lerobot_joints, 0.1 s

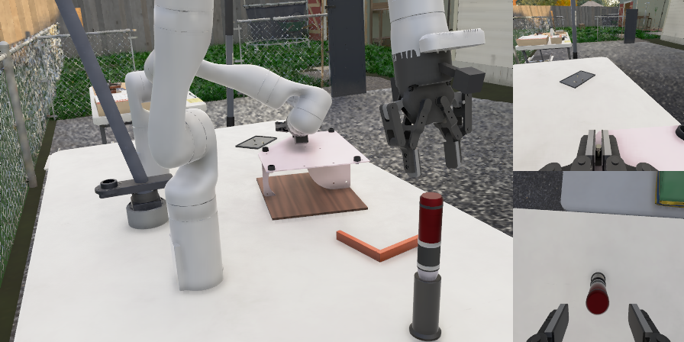R joints -57 12 -20 100 16 61 -56, 351 -638 285, 2 -22 -97, -100 -6 0, 60. L joints 81 69 47 73 14 89 -121, 443 93 158, 24 90 -36, 96 -26 -1, 6. Camera -79 -1207 510, 28 91 -32, 95 -31 -6
{"right_j1.pos": -56.7, "right_j2.pos": 12.1, "right_j3.pos": -20.4, "right_j4.pos": 99.6, "right_j5.pos": 16.0, "right_j6.pos": 61.4, "right_j7.pos": -56.0, "right_grip.pos": 71, "left_j1.pos": 81.1, "left_j2.pos": 69.4, "left_j3.pos": 47.5, "left_j4.pos": 72.5, "left_j5.pos": 13.6, "left_j6.pos": 89.2, "left_j7.pos": -121.5, "left_grip.pos": 7}

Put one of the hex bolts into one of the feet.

{"right_j1.pos": -56.7, "right_j2.pos": 12.1, "right_j3.pos": -20.4, "right_j4.pos": 99.6, "right_j5.pos": 16.0, "right_j6.pos": 61.4, "right_j7.pos": -56.0, "right_grip.pos": 71, "left_j1.pos": 81.1, "left_j2.pos": 69.4, "left_j3.pos": 47.5, "left_j4.pos": 72.5, "left_j5.pos": 13.6, "left_j6.pos": 89.2, "left_j7.pos": -121.5, "left_grip.pos": 24}
